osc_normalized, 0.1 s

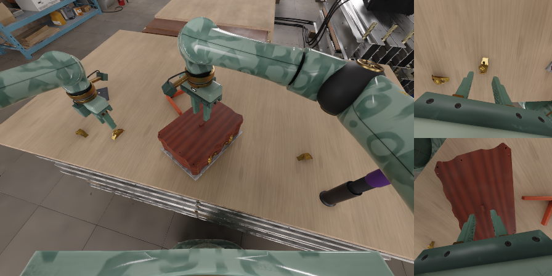R 512 18 155, 1 0 -100, 67 74 1, 34. L 536 357 79, -1 -1 -100, -51 -86 1, 42. Base. Head 0 56. Camera 169 0 526, 56 0 -83, 0 -100 0

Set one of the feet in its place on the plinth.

[0.000, 0.000, 0.000, 0.000, 0.000, 0.000, 0.38, 0.001, -0.002, -0.018, 0.000, 0.000, 0.000, 0.24, 0.000, 0.000, 0.000, 0.000, 0.000]
